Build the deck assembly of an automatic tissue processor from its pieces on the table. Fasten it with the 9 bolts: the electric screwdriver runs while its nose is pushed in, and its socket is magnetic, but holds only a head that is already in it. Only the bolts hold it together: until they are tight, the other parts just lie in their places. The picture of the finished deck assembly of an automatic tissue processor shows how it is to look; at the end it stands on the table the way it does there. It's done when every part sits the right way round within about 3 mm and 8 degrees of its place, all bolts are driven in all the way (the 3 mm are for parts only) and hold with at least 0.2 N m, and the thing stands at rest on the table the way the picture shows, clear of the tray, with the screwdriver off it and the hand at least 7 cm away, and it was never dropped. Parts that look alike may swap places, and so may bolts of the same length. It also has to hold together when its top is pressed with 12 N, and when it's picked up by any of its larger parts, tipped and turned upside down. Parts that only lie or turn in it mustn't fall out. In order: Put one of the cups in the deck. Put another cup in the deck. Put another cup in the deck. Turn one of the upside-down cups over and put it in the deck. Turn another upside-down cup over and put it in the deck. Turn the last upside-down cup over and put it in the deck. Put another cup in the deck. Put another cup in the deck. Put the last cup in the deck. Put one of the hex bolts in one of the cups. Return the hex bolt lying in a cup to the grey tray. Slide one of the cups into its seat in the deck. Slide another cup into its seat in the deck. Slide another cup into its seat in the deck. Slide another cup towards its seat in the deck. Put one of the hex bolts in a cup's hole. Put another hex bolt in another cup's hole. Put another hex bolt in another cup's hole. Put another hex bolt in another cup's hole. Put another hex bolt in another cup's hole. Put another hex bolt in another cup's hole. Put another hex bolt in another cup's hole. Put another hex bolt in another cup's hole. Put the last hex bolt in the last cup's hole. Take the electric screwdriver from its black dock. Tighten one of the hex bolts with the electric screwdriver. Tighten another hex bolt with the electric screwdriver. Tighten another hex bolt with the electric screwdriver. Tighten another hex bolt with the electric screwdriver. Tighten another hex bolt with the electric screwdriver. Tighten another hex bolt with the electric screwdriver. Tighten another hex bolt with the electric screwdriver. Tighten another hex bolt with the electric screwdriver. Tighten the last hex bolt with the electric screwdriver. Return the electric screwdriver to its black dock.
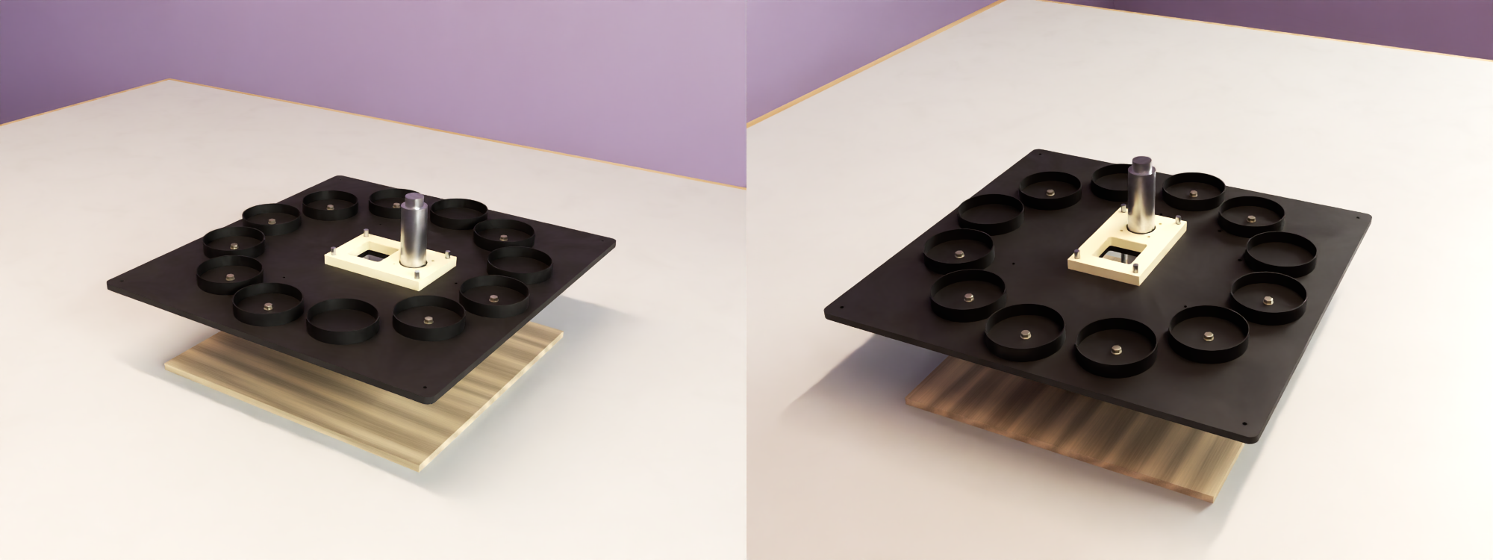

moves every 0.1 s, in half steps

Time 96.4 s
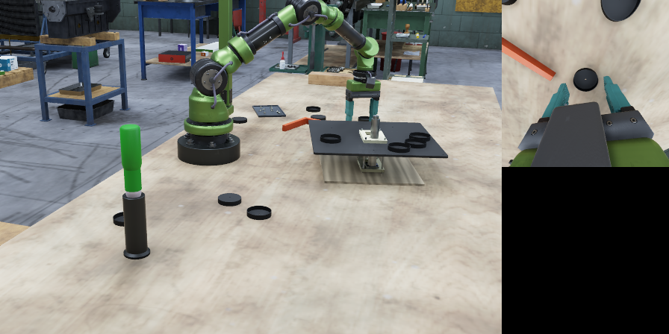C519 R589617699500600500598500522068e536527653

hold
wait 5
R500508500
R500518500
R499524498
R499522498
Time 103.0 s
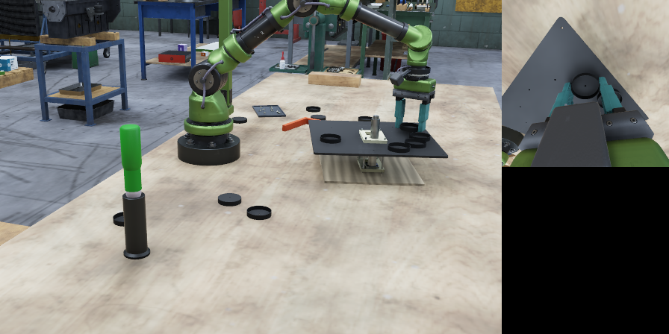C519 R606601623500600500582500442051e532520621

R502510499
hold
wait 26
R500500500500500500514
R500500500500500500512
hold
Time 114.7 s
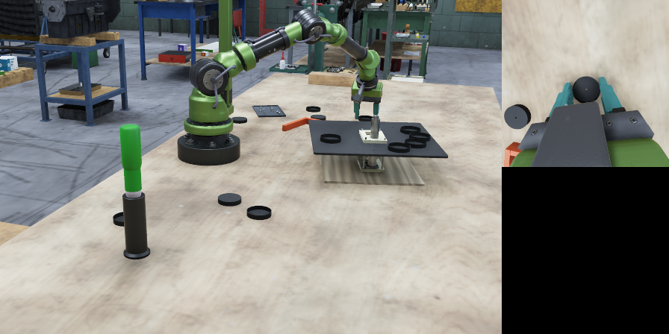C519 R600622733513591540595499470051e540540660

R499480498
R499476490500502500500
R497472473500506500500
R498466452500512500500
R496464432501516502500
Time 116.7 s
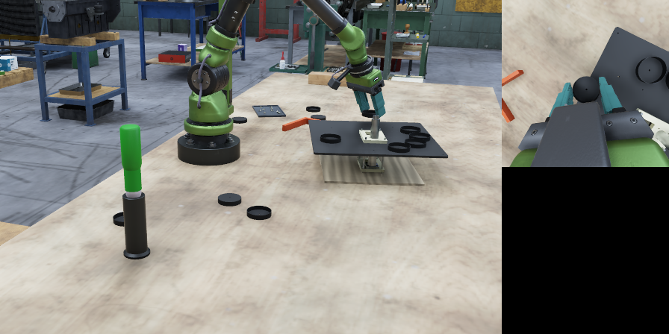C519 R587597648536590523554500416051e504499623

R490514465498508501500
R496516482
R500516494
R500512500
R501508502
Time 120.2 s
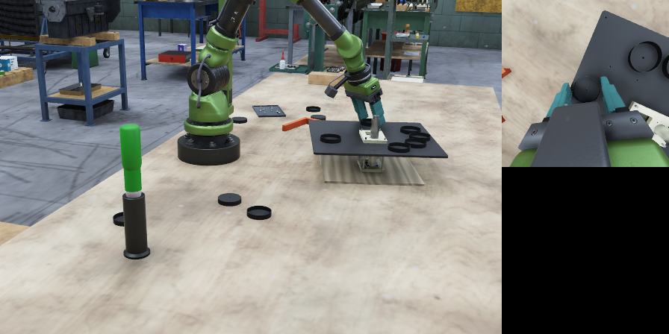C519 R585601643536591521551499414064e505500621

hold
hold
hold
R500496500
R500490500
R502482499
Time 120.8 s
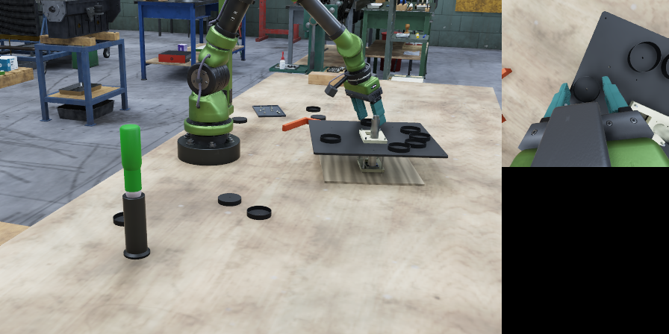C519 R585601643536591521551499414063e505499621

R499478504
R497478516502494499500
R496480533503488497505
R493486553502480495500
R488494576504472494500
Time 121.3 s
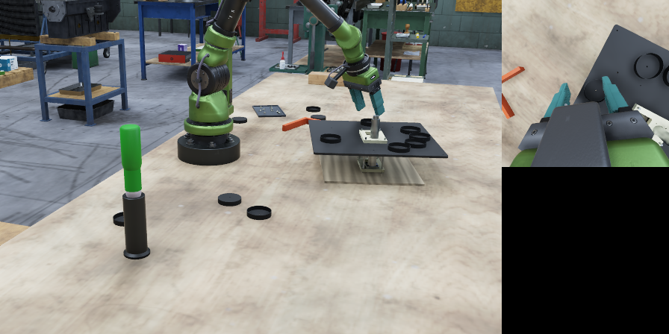C519 R585595650536590526559499419063e502498622

R485500592506466494500
R482504601508462493500
R479504605510460492500e528514484
R476506603510460492500
R475512600508462493500
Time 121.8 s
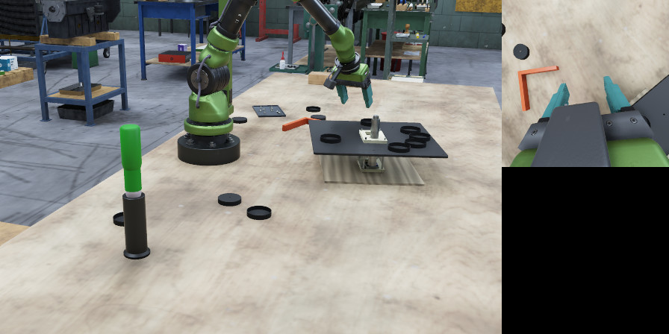C519 R580596674531585542581500442068e508501620

R472518598509462495500
R470520597511462496500
R469522595511464496500
R470524593509464497500
R469528593510464499500
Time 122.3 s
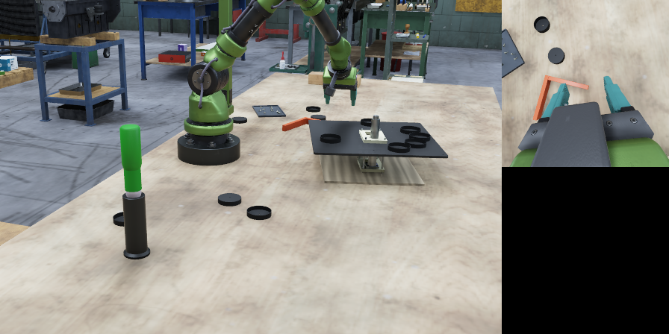C519 R571602704514579559597500478068e523511622

R465528595512464498500
R463528595510464499500
R463532591511464501500
R467534583511468501500
R473532569508474499500
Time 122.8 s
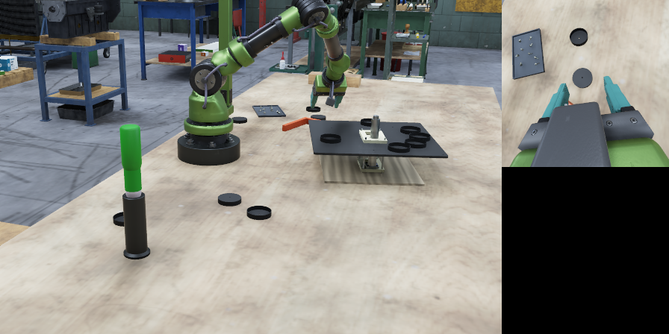C519 R562611729492573568599500512068e539527630

R479528550506480500500
R489520529503488501500
R496512514
hold
R500502500502500499500
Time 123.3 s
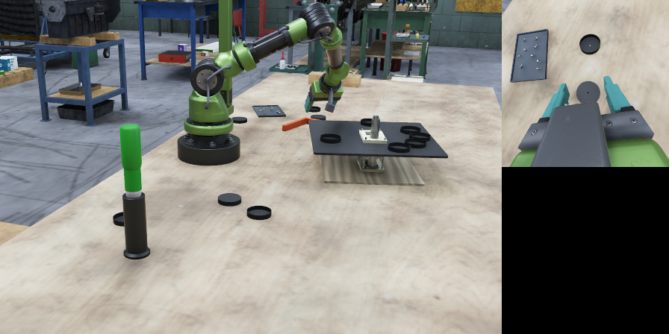C519 R559615737485571569598500522068e543534636

hold
R500500500500500500500
hold
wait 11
R500508500
R500518500
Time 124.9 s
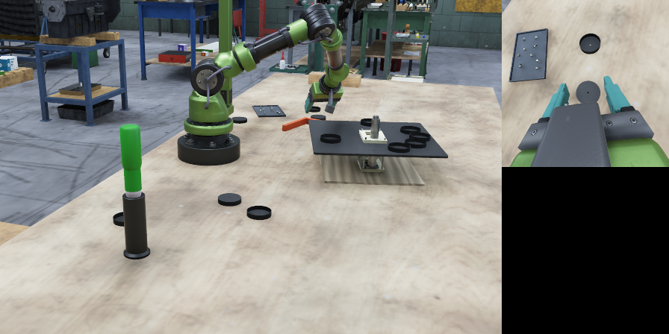C519 R559617737485571569598500522068e543535635

R500522500
R502522499
R502516499
R499512498
hold
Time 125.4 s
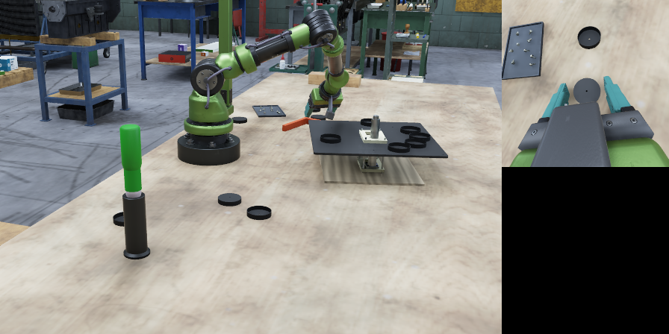C519 R559621737485571569598499522068e545538636

R500504500
R500502500500500500460
R500500500500500500460
R500500500500500500460
hold
hold
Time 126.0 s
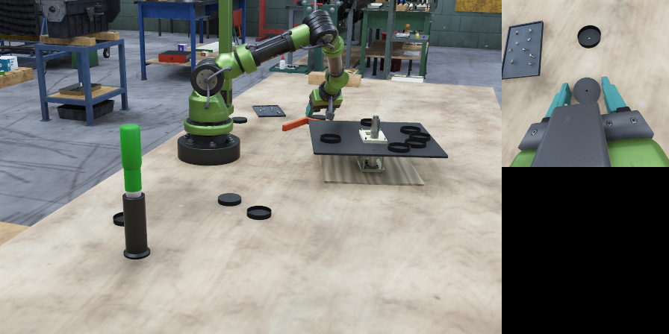C519 R559622737485571569598499522053e545539636

R500500500500500500460
R500500500500500500490
R500500500500500500490
R500500500500500500490
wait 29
R500498500
R500496500
R500492500
R500486500
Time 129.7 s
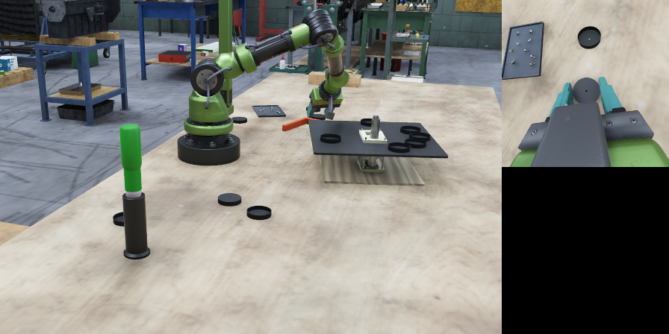C519 R559621737485571569598499522051e545538636

R499480498
R499474496496498499500
R499470490489494498500
R499468479479488494500
R496464470468484492500
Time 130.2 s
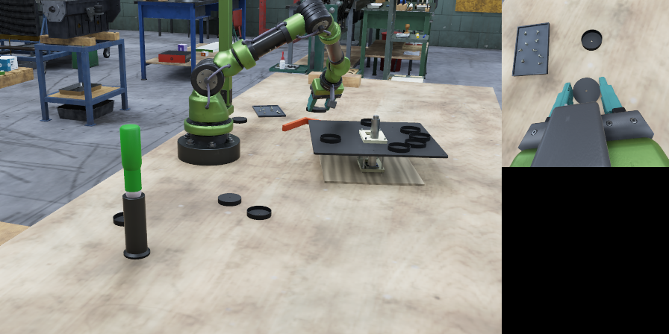C519 R559614735484575564597500525051e540530638

R496462457459480486500
R495466449454476482500
R494474447450474479500
R493482448450474477500
R494490447451474474500
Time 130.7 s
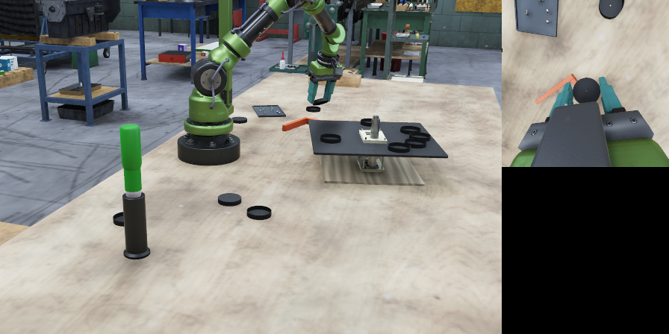C519 R557605722488596526589499545051e526515650

R494498445452474472500
R492504446455472469500
R493508448457472466500
R493514448459474466500
R493522448460474465500
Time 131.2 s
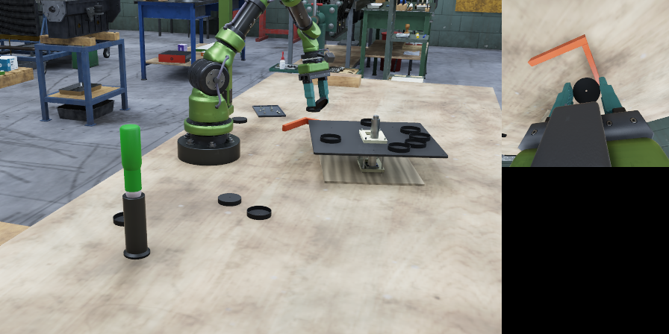C519 R555606706519596480573499568051e514509659

R493530449462474462500e476500534
R493536454466476461500e495512529
R492540458471478464500e510520528
R492538465477482470500e516526528
R494534477485486480500e520528523
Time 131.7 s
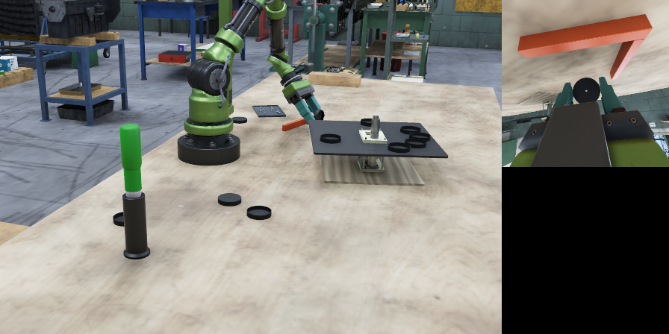C519 R553615694555574462557500582051e513512667

R498528488492492488500e522526516
R498518494496496493500
R499510498e515512501
R500506500500500500500
Re513506494
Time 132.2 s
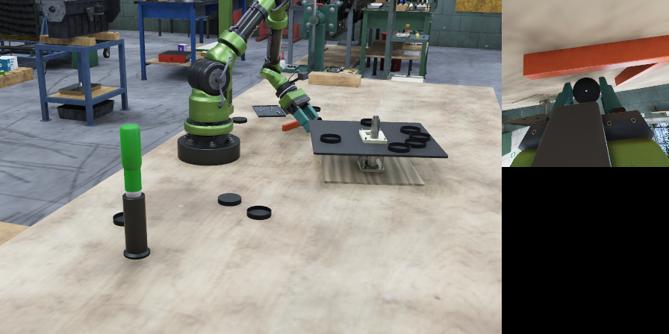C519 R553620692561569461553500585051e518517669

R500502500
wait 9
R500502500501500502527
hold
hold
hold
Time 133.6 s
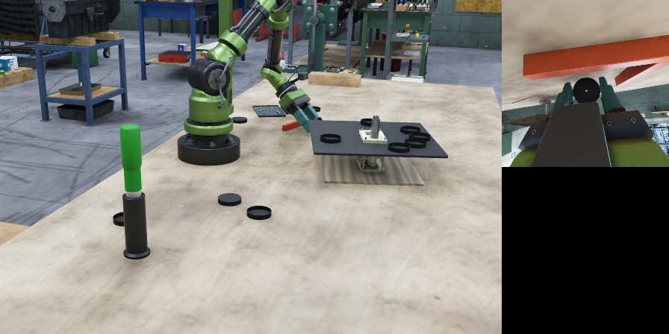C519 R553620692561569461553500585056e519517669

hold
hold
hold
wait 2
R500500500503500503500
R502500499507500508500
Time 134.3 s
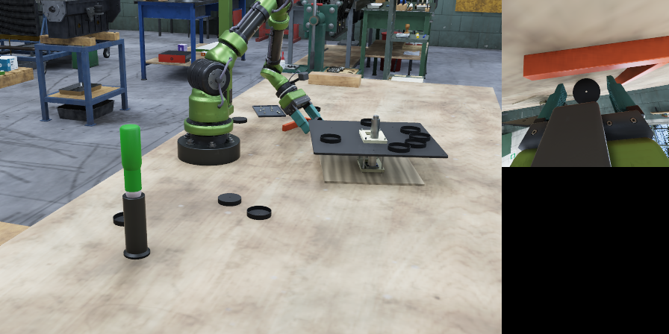C519 R553620692560570462553500585078e519517668

R502500499510500516500
R502502499515500525500
R501500497521500535500
R501500497525500542500
R504500499528500543500
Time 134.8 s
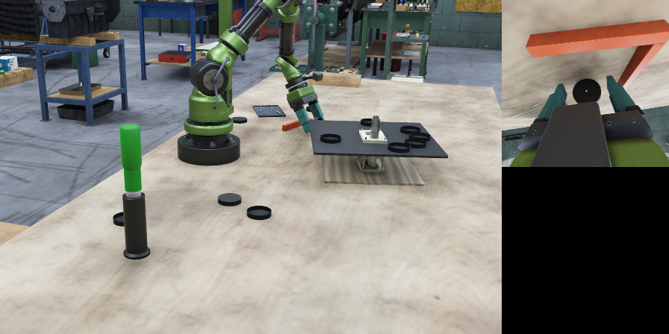C519 R553620692538589475553501585078e523513653

R504500499530500545500
R504500499531500547500e539520410
R504498499531500547500
R504500499531500547500
R504502499529500547500
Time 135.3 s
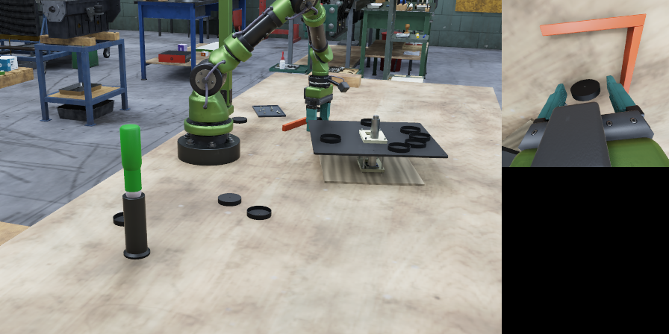C519 R554620692496600503554500584078e533519630

R503502497529498547500
R503500497530498545500
R503500497528500545500
R503500497528500543500
R503500497524500538500
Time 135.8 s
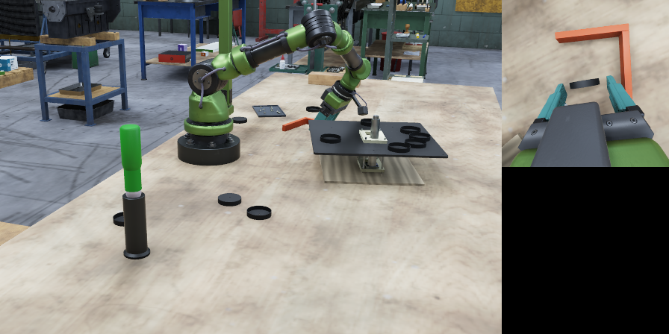C519 R555620691458587527553500584078e543539615

R501500497519500530500
R500500500513500521500
R502500499509500514460
R502500499504500507460
R500502500501500502460
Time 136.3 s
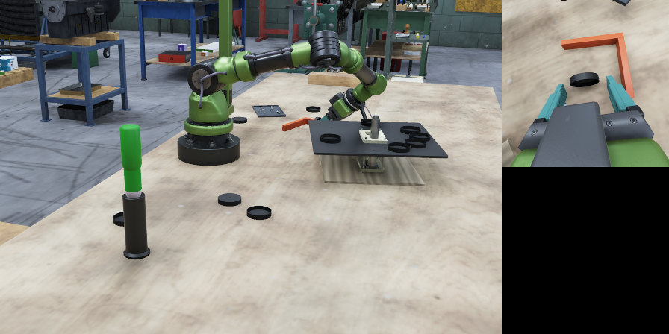C519 R556620691440570538553500584077e546548612

hold
R500500500499500498460
R500500500499500498490
R500500500500500500490e501506496
R500500500500500500490
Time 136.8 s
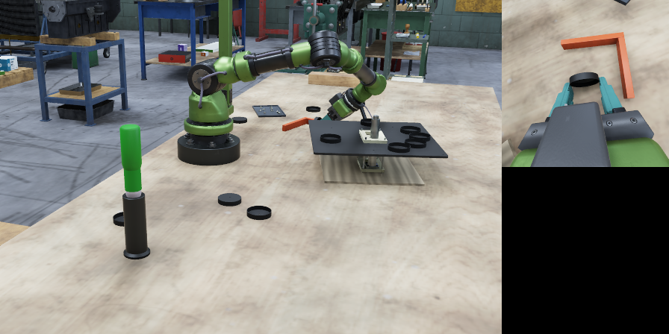C519 R556620691440571538553500585051e546549612

hold
hold
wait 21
R500498500
R500494500
R500488500
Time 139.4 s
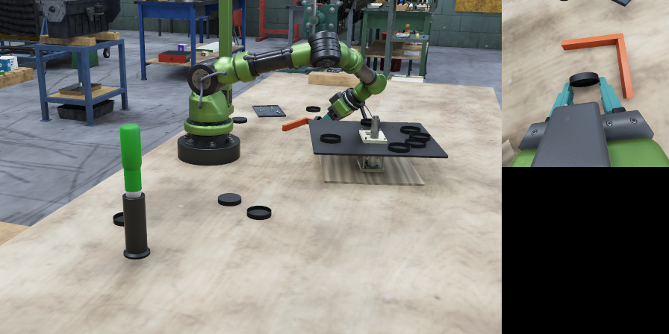C519 R556619691441571538553499584051e546549612

R500484500
R502478495497500497500
R504470488495500491500
R511460475490502482500
R515452463482504472500
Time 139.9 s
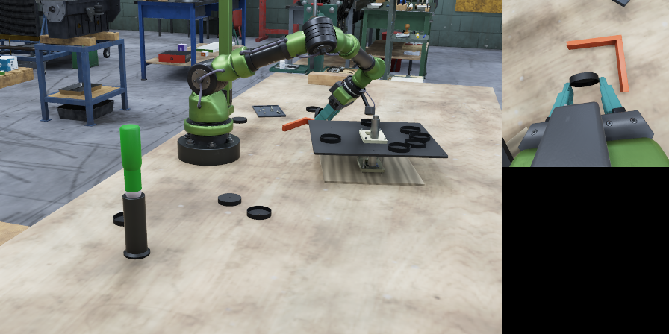C519 R557611686449579534555499584051e542540610

R519446449475504464500
R523446437469504458500
R523450433467506454500
R522456433467506452500
R522464433465506453500e419424517
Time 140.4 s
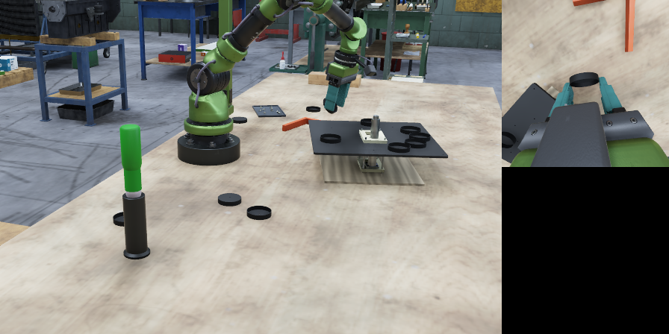C519 R563598671484598512558499581051e523514610

R519470432465506455500
R517476433465506455500
R517482433464506455500
R518492430462506456500
R516500431464506455500
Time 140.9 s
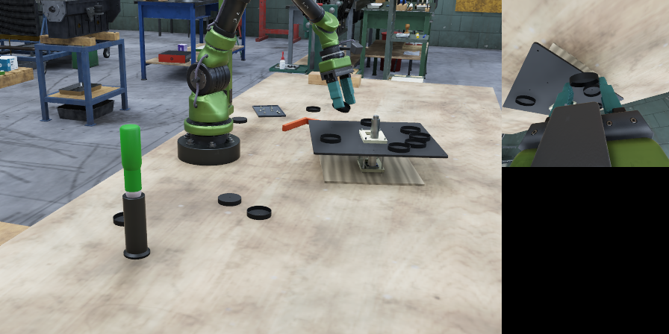C519 R568593652527594478563500578051e502499620

R512506437467506460500
R511514446469504466500
R510520461476504474500
R506522475485502482500
R504520486
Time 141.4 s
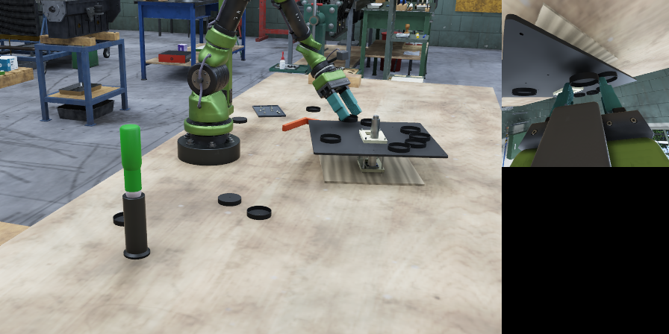C519 R571597638551573455566500576051e503498626

R501518496499500496500
R499514498
R500508500
R500504500
hold
hold
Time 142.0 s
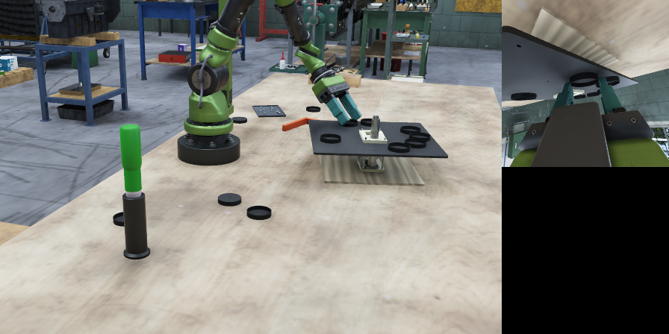C519 R571600638552573455566500575051e506499626

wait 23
R500502500500502500514
R500502500500502500512
hold
hold
R500500500
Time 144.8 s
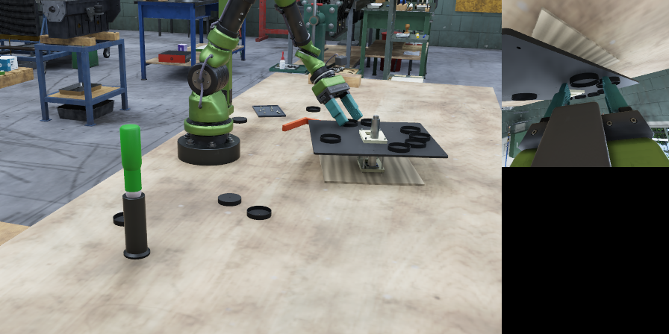C519 R571600638551573454566500575063e507500626

hold
hold
R500496500
R500492500
R500488500
R499482503
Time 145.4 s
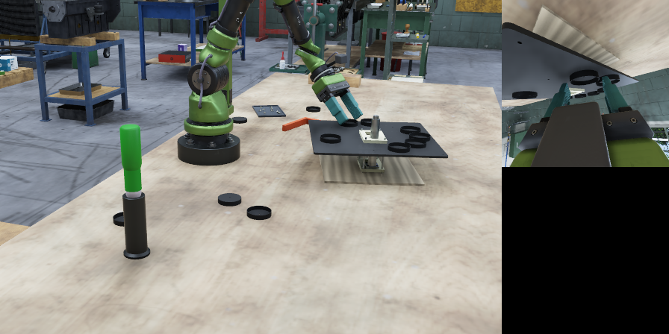C519 R571598638551573455566500575063e505499627

R494478508501498504500
R489476518504498507505
R479482537511498513500e473490501
R466490554517498519500
R456498568520498523500
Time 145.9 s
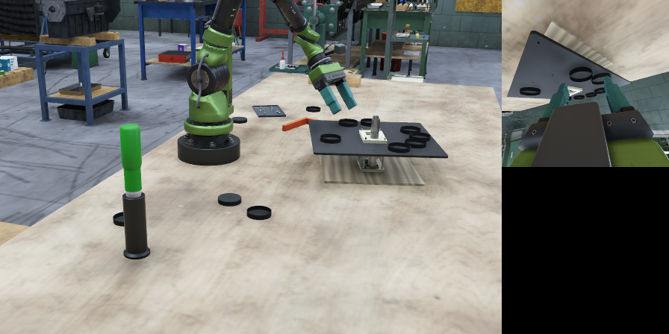C519 R566593646545581462565500576068e497496628

R449504579522496528500
R446506584525496530500
R443508585525496530500e519508487
R440510584525496530500
R439512580524496532500
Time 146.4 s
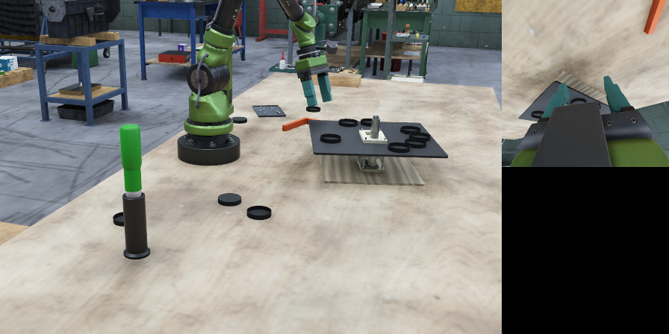C519 R551595669522596483562500578068e500497626

R438512578524496532500
R434512580523496530500
R432514578523496530500
R431518577523496530500
R430520575523498530500
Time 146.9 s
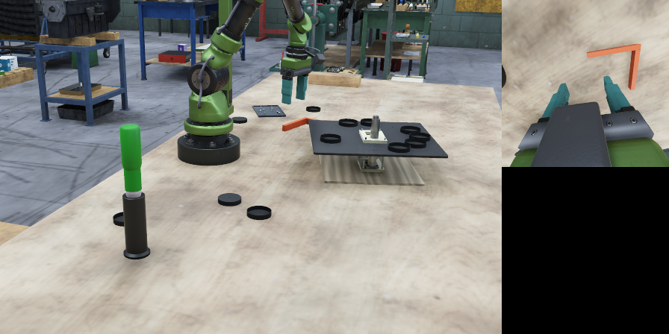C519 R533599690494600504559500581068e513503624

R428522573523498530500
R425524570523496530500e568550506
R423526566523496530500
R425526564521496531500
R424526562521496531500
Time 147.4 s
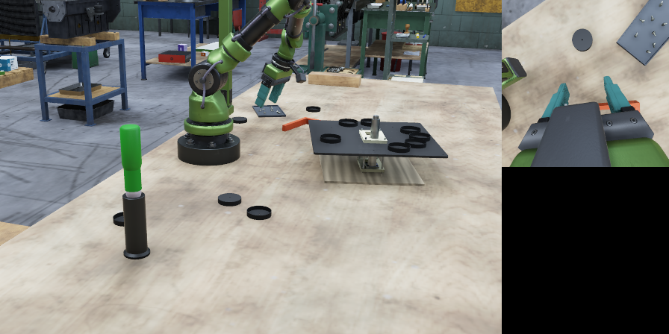C519 R514605708468592522557500582068e530516627

R426528561521498531500
R429530558521498531500
R440530546517498526500
R451528536513498521500
R467522522509498514500
